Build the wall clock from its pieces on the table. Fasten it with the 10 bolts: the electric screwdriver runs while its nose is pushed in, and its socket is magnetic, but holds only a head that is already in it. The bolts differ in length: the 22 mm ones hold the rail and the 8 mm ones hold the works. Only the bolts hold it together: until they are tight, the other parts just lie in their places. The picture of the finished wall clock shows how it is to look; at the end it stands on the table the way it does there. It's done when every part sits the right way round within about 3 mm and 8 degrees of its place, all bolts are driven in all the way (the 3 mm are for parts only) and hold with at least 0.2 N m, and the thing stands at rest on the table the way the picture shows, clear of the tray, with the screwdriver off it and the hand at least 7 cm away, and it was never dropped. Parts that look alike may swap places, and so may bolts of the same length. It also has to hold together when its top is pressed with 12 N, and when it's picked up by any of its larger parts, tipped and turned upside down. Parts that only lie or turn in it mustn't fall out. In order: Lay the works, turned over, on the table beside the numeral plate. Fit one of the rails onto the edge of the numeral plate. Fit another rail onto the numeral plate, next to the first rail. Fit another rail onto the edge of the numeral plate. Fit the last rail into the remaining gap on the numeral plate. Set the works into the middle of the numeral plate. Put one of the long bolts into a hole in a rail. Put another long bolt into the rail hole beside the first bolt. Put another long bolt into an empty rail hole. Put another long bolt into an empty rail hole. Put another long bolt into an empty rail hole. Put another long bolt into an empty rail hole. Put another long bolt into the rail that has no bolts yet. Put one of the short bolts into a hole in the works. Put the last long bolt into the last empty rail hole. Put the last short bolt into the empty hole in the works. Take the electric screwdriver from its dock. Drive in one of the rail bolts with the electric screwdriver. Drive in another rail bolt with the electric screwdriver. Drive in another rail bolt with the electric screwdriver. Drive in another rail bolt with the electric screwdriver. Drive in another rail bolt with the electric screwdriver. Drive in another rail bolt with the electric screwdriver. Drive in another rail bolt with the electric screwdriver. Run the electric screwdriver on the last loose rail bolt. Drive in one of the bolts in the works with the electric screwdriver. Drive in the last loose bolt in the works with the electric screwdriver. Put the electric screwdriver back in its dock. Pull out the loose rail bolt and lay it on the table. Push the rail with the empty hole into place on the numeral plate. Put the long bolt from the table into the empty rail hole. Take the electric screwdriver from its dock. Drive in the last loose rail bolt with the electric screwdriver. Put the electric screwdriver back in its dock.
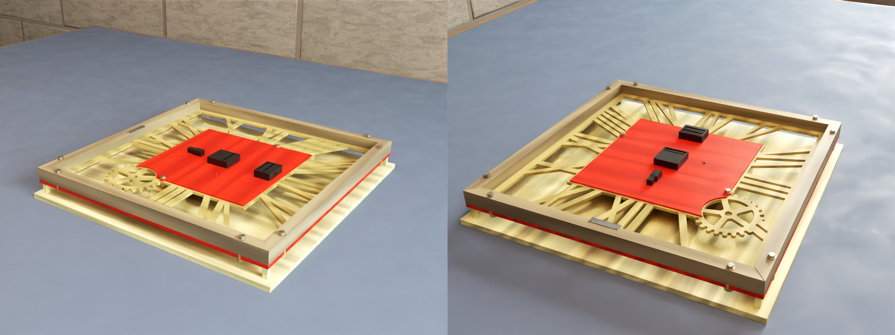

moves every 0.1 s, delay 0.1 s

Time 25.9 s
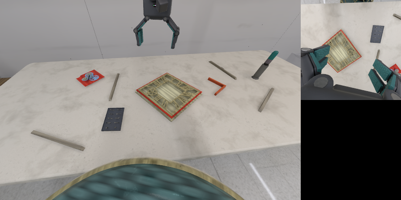C546 R505537360500600500402500521112e552445255 E511546

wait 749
R498500500 B500500504
R494500500500499500500 B500500513
R486500501500497500500 B500500524
R480500501500496500500 B500500535
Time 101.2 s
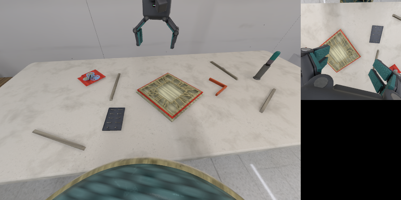C546 R503537360499600500402499520112e551445256 E511546

R477500500500496500500 B500500545
R476500500500495500500 B500500554
R478500500500495500500 B500500562
R480500499500496500500 B500500569
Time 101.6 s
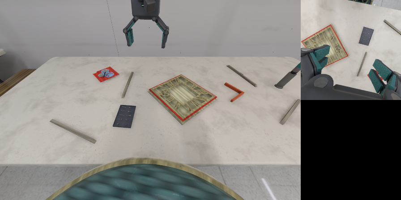C546 R494537361500600500401500513112e546446260 E511546

R483500498500497500500 B500500574
R486500499500497500500 B500500577
R489500500 B500500579
R492500500 B500500580
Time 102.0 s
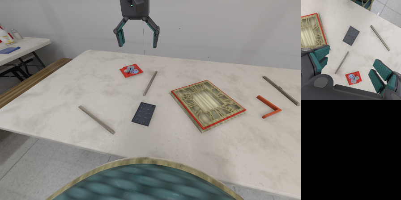C546 R487537361500600500400500509112e543447261 E511546

R496500499500499500500 B500500579
R500500499 B500500576
R504500500501501500500 B500500571
R508500501 B500500565
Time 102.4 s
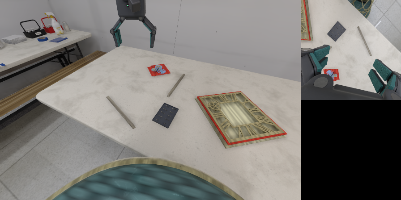C546 R486537360500600500400500508112e542447261 E511546

R511499500500502500500 B500500558
R514499500500503501500 B500500550
R517499501500504501500 B500500541
R520499500500504500500 B500500531
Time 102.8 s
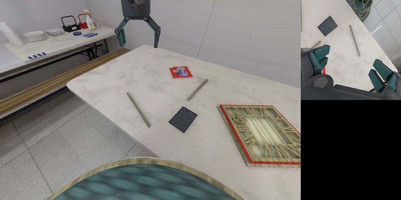C546 R491537361499600500401499512112e546446259 E511546

R522500500500504500500 B500500519
R523500500500504500500 B500500508
R524500499500505500500
R519500499500504500500
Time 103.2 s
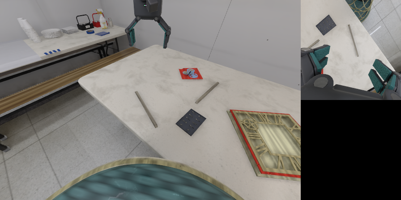C546 R501537361499600500402499518112e551445255 E511546

R511500499
R506500500500501499500
hold
hold
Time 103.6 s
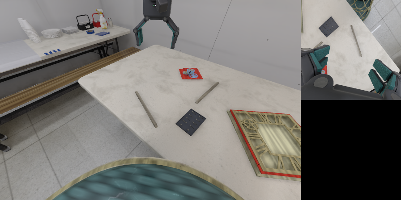C546 R505537360500600500402500521112e552445254 E511546

hold
hold
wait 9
E490500
E466499
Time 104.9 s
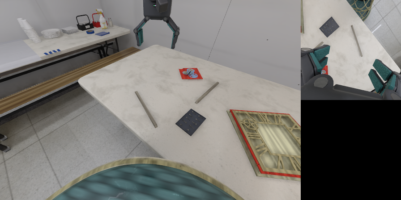C546 R504537360500600500402500520112e551445255 E511546

E433498
E401497
E379496
E373496
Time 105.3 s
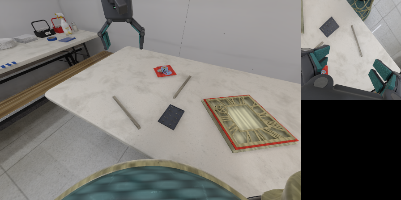C545 R458537354500600500401500485112e539445272 E490546

E383496
E408497
E443498
hold
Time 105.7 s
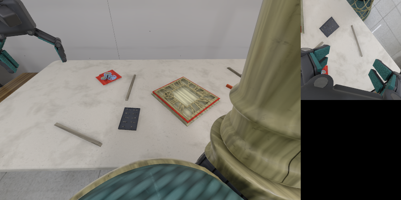C544 R410537326500600500417500445112e518446285 E465545

hold
hold
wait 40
R500499500
R500491501e504500506
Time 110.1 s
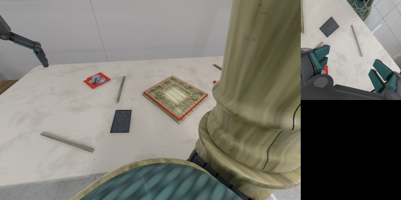C544 R406537323500600500419500442112e516446286 E463545

R500483503500500500464e509501517
R499489516500499500500e509506537
R498503531e506512554
R497517542500498500500e502516558
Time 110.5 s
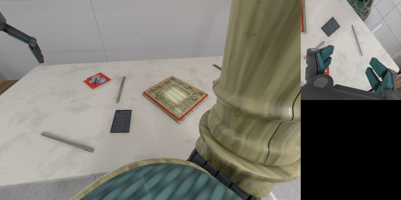C544 R406533328500600501419500441074e519448301 E463545

R497525544500497500500
R496528543500498500500
R493528543500498500500e487515531
R494529545500498500500
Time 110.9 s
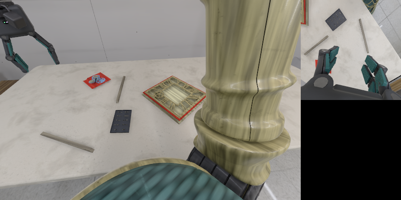C544 R405543346500600500421500439076e516455318 E463545

R495530547500498500500
R493528546501498501500
R491527545501498501500
R492528546501498500500e486522529
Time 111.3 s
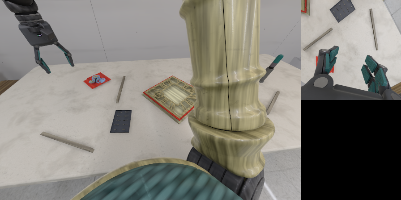C544 R402556366500600499423499436076e510463330 E463545

R495528547501498500500
R496528546501497500500e486520523
R496528543501497501500
R495527542
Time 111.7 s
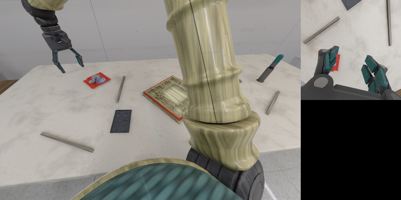C544 R400568386500600499426500433076e504473342 E463545

R496526545501498500500
R496526545501498500500
R495525544500498501500
R495525544501498501500
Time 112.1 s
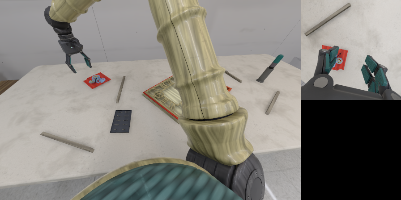C544 R399580405500600499428500431076e498485353 E463545

R496526546501497500500
R495528546
R494529545501498500500
R495531539501498501500
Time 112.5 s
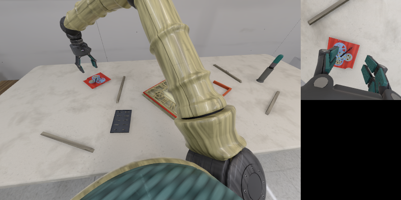C544 R397592425500600499430500429076e491500363 E463545

R496532531
R498527517e494523512
R498521504501499500500
R499510498
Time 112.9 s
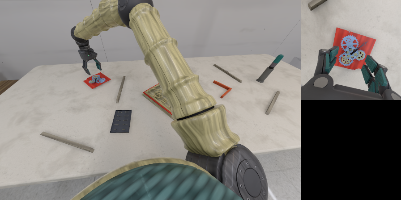C544 R396604436500600499431499428076e488510368 E463545

R499503498
hold
hold
hold
